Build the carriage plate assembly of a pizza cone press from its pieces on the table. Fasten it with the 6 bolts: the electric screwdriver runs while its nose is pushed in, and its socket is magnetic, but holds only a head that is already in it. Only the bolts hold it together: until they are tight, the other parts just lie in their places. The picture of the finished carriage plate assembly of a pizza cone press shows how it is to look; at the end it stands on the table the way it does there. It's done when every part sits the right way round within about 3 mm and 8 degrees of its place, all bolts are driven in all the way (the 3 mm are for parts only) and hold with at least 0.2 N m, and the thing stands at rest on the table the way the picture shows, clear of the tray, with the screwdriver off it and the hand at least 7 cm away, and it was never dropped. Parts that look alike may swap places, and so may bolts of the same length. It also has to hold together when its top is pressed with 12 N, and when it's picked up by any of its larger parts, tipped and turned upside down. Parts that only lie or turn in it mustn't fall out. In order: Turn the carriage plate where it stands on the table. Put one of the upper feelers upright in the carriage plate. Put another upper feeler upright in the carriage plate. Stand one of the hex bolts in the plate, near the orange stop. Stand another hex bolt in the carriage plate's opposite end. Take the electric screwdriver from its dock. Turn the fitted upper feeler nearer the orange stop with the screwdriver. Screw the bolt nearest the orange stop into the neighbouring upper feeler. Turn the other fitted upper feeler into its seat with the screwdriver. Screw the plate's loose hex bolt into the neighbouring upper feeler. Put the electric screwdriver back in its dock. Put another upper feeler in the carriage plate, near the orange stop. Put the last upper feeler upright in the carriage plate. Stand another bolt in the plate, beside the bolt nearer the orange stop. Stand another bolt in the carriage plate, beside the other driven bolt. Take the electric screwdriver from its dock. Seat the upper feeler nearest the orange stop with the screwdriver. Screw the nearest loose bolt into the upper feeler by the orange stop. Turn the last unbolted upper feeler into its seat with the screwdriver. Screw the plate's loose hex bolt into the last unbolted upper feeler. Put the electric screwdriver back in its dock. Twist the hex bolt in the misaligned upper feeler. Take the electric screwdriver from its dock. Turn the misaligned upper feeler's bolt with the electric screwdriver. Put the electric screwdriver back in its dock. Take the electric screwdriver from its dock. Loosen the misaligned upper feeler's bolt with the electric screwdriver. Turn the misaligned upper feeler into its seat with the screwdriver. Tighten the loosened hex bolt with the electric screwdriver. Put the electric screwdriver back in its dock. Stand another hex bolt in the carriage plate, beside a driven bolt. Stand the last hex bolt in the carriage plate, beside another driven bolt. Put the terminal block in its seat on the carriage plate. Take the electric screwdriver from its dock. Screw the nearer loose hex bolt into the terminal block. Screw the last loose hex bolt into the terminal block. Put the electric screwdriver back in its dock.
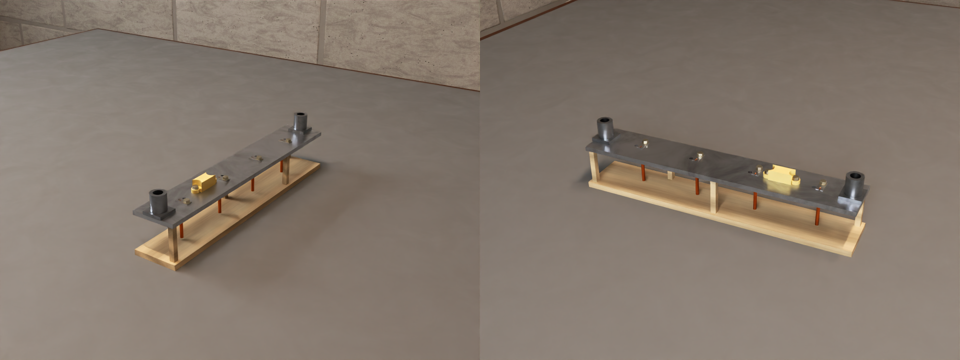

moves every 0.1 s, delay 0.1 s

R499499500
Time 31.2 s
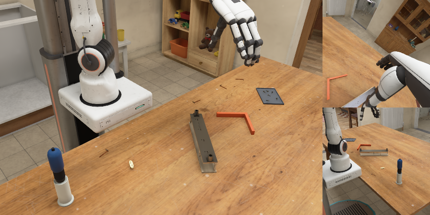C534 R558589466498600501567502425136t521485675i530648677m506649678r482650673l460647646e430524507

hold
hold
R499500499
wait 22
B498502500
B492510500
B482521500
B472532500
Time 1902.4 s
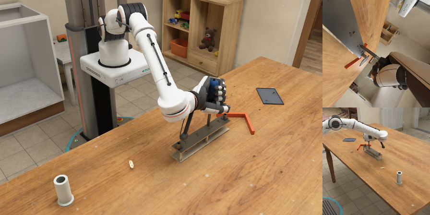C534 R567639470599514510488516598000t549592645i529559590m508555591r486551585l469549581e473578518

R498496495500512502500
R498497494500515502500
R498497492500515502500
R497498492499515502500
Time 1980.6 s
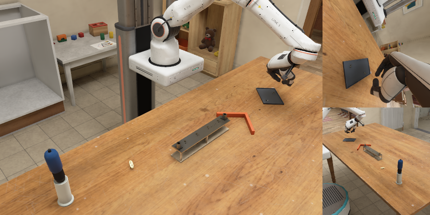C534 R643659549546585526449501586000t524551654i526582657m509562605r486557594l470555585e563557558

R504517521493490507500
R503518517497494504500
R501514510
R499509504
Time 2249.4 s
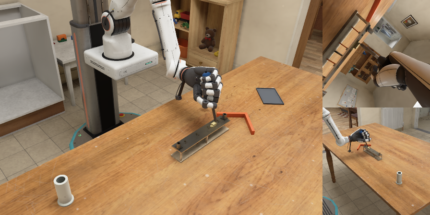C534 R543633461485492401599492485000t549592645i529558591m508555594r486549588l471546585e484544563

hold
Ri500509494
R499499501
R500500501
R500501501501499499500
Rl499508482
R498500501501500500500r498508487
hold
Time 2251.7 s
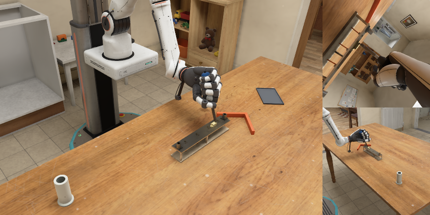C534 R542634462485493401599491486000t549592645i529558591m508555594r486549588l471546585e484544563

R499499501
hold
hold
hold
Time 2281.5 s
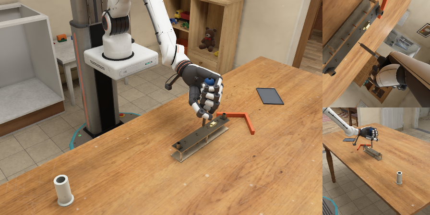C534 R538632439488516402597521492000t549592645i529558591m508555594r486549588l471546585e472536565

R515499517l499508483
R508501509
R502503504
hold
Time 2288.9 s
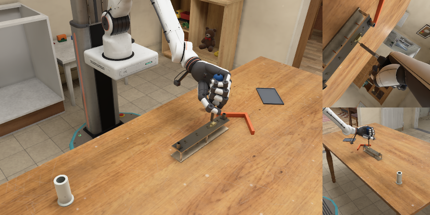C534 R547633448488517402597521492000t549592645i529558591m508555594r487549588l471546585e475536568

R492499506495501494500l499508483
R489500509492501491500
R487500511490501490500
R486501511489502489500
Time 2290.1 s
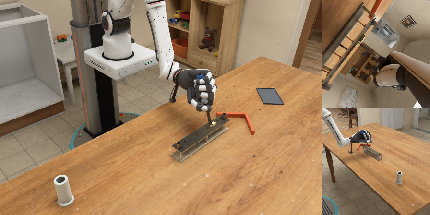C534 R537633456487493401599491487000t549592645i529558591m508555593r487549588l471546585e481544560

hold
hold
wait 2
R500499502
R500499503
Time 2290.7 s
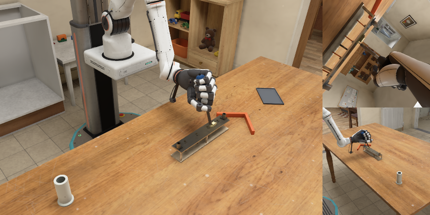C534 R537634456487493401599491487000t549592645i529558591m508555593r486548588l471546585e480543560

hold
R499498502i500508493
hold
R499499501r498509488l499508483
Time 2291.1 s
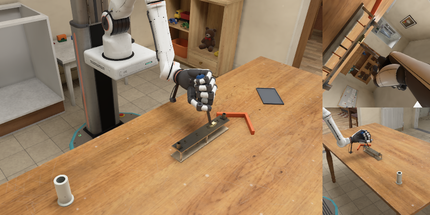C534 R537633457486493401599491487000t549592645i529558591m508555593r486548588l471546585e481543560

R498499501
hold
hold
R499499501
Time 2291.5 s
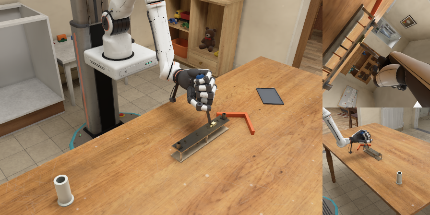C534 R537634457486493401599491487000t549592645i529558591m508555593r486549588l471546585e481543560

Rr499509488
R499500501
hold
hold
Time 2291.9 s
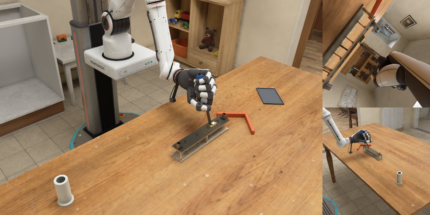C534 R537634457486493401599491487000t549592645i529558591m508555593r487549588l471546585e481544560

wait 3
Rl498508483
R499499499502500501500
R502499496504500504500
R506499494506500506500r498509488
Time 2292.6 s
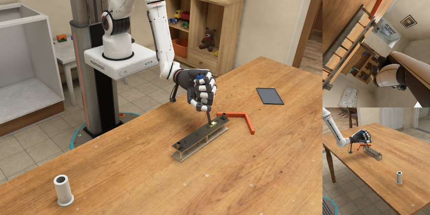C534 R537634457486494401599492487000t549592645i529558591m508555593r487549588l471546585e481543560

R507500493508500507500
R507500492508500507500m499510490
R507500492508499507500
R507500492508499508500
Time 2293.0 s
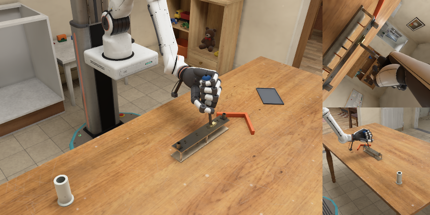C534 R541635453486503401599504486000t549592645i529558591m508555593r486549588l471546585e479540564

R506498492508499507500
R506499492508499507500
R506500493508499507500
R506501493507499506500
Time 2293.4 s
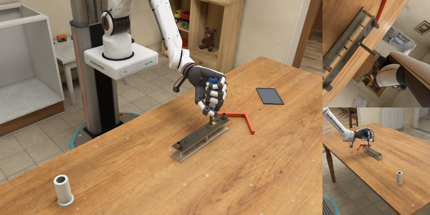C534 R544637449485512402598516487000t549592645i529558591m507555593r486549588l471546585e477538566

R503500496505499503500
R500500499
hold
R499500501l499508483
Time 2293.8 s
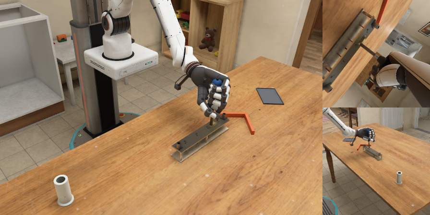C534 R546638448485517403597521488000t549592645i529558591m507555594r486549588l471546585e477538566

R499500501
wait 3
R499500501r499509488
Rm500510489
hold
hold
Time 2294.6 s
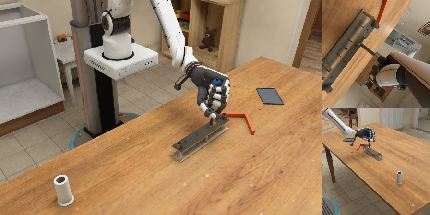C534 R546638448485517403597520489000t549592645i529558591m508555593r487549588l471546585e477538566

Rl499508484
R499500501
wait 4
Rl498508484
Rm500510490
hold
hold
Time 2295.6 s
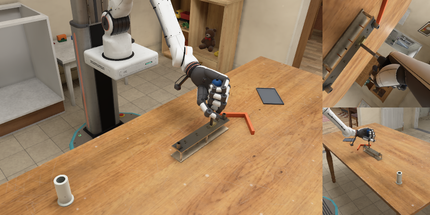C534 R546638448485517403597520489000t549592645i529558591m508555594r487549588l471546585e477538566

hold
hold
Ri500508494
hold
hold
hold
hold
Rl499508484
hold
hold
Rr498509488
hold
Ri501508493
hold
hold
hold
Ri500508493
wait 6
Rl498508484
hold
hold
hold
hold
Rm499510489
hold
hold
hold
Rl499508484
hold
Rr499509489
hold
hold
Rr499509488
hold
hold
hold
R500501501499499501500m500509489
R501501501499498501500
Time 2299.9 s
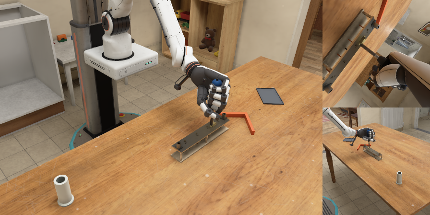C534 R546638448485517403597520489000t549592645i529558591m507555594r487549588l471546585e477538566

R501502500
hold
R499502500499499500500
hold
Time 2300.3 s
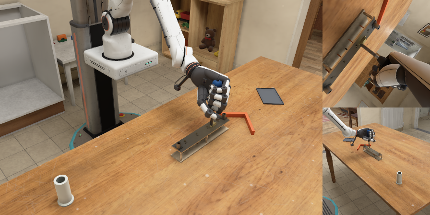C534 R546638448486517402597521490000t549592645i529558591m508554593r487549588l471546585e477538565

hold
R499502500
hold
R499502501m500510490
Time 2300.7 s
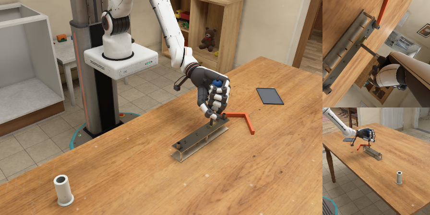C534 R546639448487518402597521491000t549592645i529558591m508554593r487549588l471546585e477538565

R499502501
hold
Rl498508484
R499503501
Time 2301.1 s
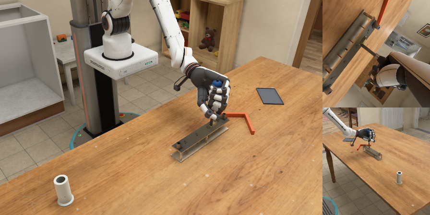C534 R546639448487518402597521491000t549592645i529558591m508555593r487549588l471546585e477538565

hold
hold
hold
hold
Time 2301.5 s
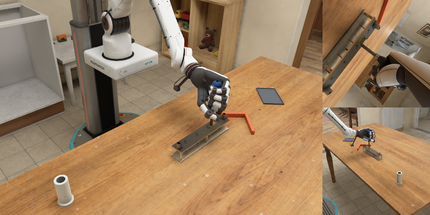C534 R546639448487518402597521491000t549592645i529558591m508555593r487549588l471546585e477538565

hold
R499503500r498508487
Ri501508493
R499502501l499508484
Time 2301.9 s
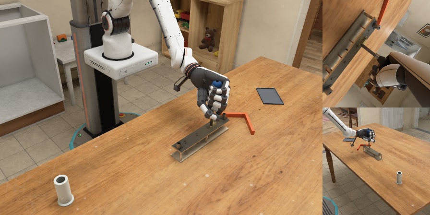C534 R546639448487518402597521491000t549592645i529558591m508555593r487549588l471546585e477539565

hold
hold
R499503501
hold
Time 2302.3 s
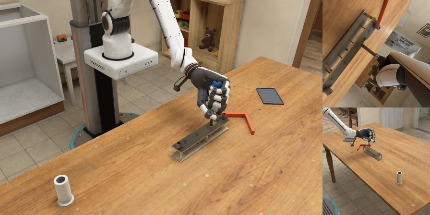C534 R546639448487518402597521491000t549592645i529558591m508555593r486548588l471546585e477539565

hold
Ri500508493r499509488
hold
R499503501
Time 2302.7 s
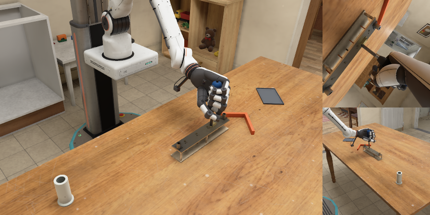C534 R546640448487518402597521491000t549592645i529558591m508555593r486548588l471546585e477539565

hold
hold
hold
hold
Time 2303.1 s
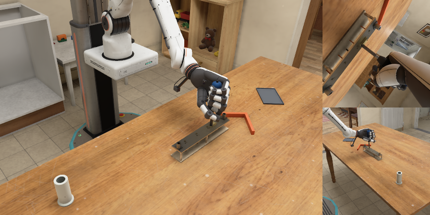C534 R546640448487518402597521491000t549592645i529558591m508555593r487549588l471546585e477539565

hold
R499503501
hold
hold
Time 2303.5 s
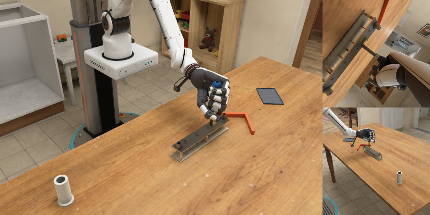C534 R546640448487518402597521491000t549592645i529558591m508555593r487549588l471546585e477539565

hold
Rr498509488
hold
hold
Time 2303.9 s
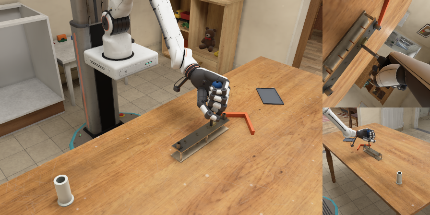C534 R546640448488518402597521491000t549592645i529558591m508555594r486549588l471546585e477539565

hold
hold
R499503500
Rm499510490l498508484
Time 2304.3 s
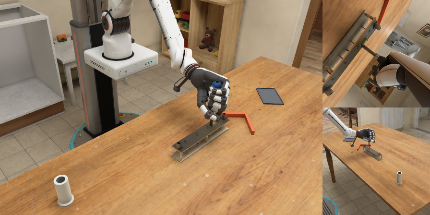C534 R546640448487518402597521491000t549592645i529558591m508555594r486549588l471546585e477539565

hold
R499502501r499509488
hold
hold
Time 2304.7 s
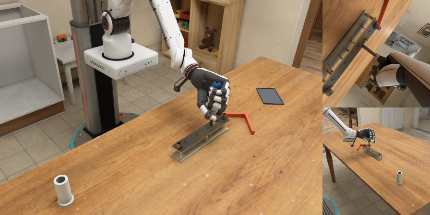C534 R546640447487518403597521491000t549592645i529558591m507555594r486549588l470546585e477539565

hold
Rl499508484
hold
Rm500510489
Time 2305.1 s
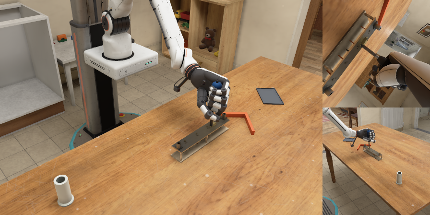C534 R546640448487518402597521491000t549592645i529558591m507555594r487549588l470546585e478539565

hold
hold
hold
hold
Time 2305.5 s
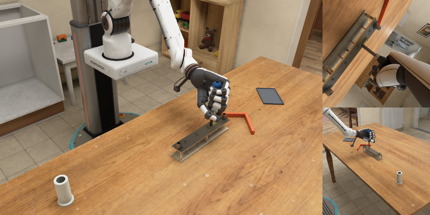C534 R546640448487518402597521491000t549592645i529558591m508555593r487549588l471546585e478539565

hold
hold
R499502501
R499501501
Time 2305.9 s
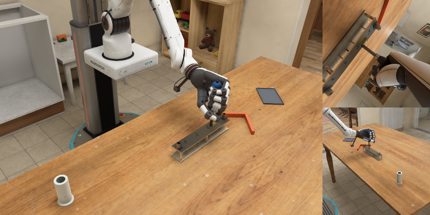C534 R546640448487518402597521491000t549592645i529558591m508555593r487549588l471546585e478539565

R499500502
R500499503499500501500
R500498502
R500496502
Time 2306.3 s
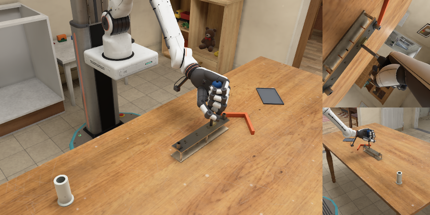C534 R546639448487518402597521491000t549592645i529558591m508555593r487549588l471546585e477539565

R500495502
R500493502
R499492501m500510490
R499494501
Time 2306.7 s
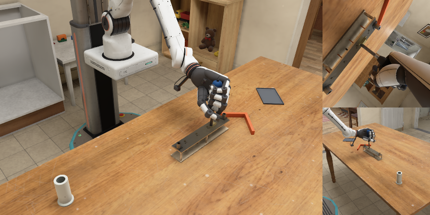C534 R546638448487516402597522490000t549592645i529558591m508555593r487549588l471546585e477538566

hold
hold
hold
hold
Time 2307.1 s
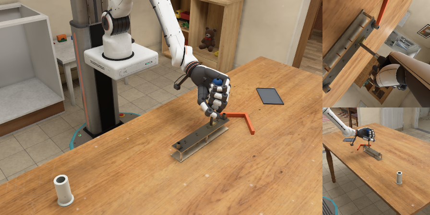C534 R546637448487516402597522491000t549592645i529558591m508555593r487549588l471546585e477538566

hold
R499496501
R498494501
R498491501
R499488500
R499488500
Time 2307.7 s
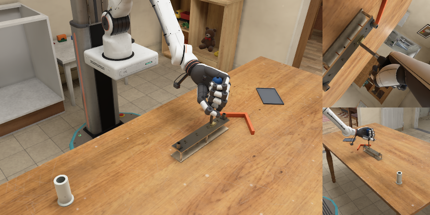C534 R546636448487516402597522491000t549592645i529558591m508555593r487549588l471546585e476537567

R499490500
R499494500
hold
hold
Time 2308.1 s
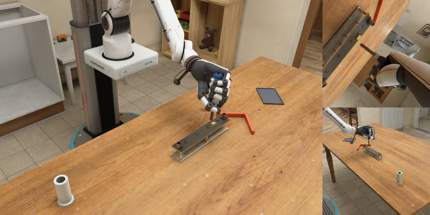C534 R546632448487516402597522491000t549592645i529558591m508555593r487549588l471546585e474535569

hold
hold
Ri501508494r498509488
hold
hold
hold
hold
hold
hold
Ri500508493
hold
Rm499510490
hold
hold
hold
Rr499509488
hold
hold
hold
hold
hold
hold
hold
hold
Rm500510489
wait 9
R499498501
hold
Rr498509488
hold
hold
hold
hold
hold
hold
Rl498508485
hold
hold
Rm500510490
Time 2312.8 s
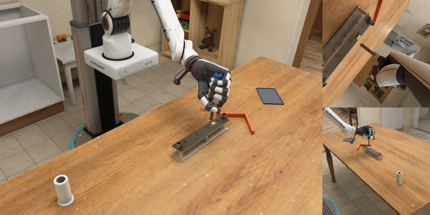C534 R546632448487516402597522491000t549592645i529558591m508555594r486549588l471546585e474535569

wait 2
R500497501r499509488
R500494500
R496489498i500508493
R488484494501502500500l498508484
R477483489501505500500
